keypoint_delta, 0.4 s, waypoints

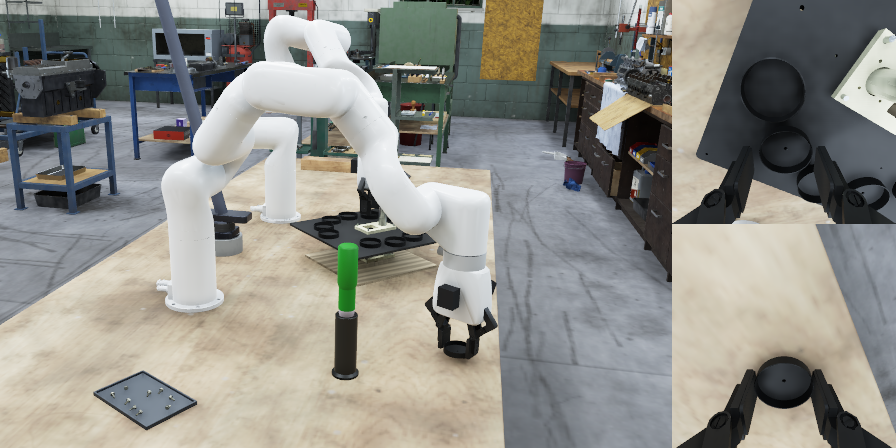R 236 562 1110, 0 100 0, 74 0 -67, 51. L 102 473 1734, 0 100 0, -46 0 -89, 57. Camera 596, 1 29 96, 100 -2 0

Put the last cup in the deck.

R458440587514499500486499499 L550491640489501501510500499
